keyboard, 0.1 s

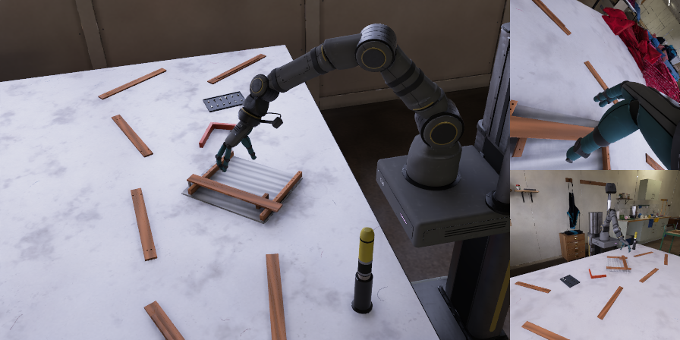R -102 897 1256, 3 100 1, -89 3 -46, 80, tips 13 -7 104, 18 86 105, 3 86 105. Base. Camera 1802, -4 59 80, 100 6 0

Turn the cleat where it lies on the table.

> a4 f5 w2
